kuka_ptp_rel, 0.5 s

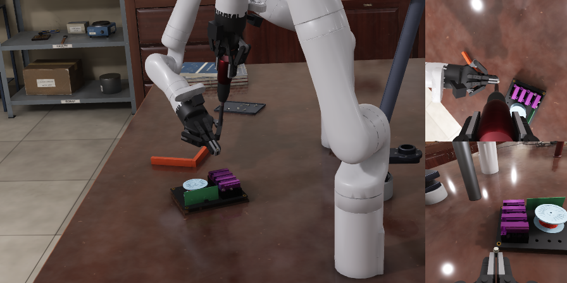R joints -9 57 -11 97 -37 71 145, 393 -134 838, -50 69 -52, 85 52 -13, 1. L joints 31 20 -36 88 16 63 -114, 340 -80 1072, 16 -19 -97, -69 68 -25, 38. Camera 175 1571 1524, 12 -92 -36, -99 -10 -7

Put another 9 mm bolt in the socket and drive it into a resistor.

R: PTP_REL {A1 1.67, A2 3.28, A3 3.33, A4 -8.54, A5 5.87, A6 8.74, A7 -3.07}
R: GRIP(0.0)
L: PTP_REL {A1 3.72, A2 4.16, A3 2.70, A4 5.94, A5 5.76, A6 -12.01, A7 -6.26}
L: GRIP(27.8)
